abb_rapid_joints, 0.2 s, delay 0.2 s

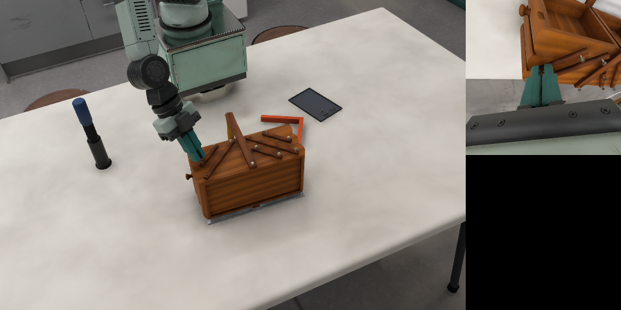R joints 39 40 16 111 41 20 -89, 493 -179 183, 39 24 -89, -42 91 6, 6. Camera 1240 -337 920, -67 22 -70, 39 92 -8
MoveAbsJ [39.0,39.8,16.1,111.2,40.9,20.3,-89.3], vmax, fine, tool0;
g_MoveTo 6.2;

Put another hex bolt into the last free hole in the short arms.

MoveAbsJ [39.3,40.3,16.4,111.2,41.0,19.7,-89.7], vmax, fine, tool0;
g_MoveTo 0.2;
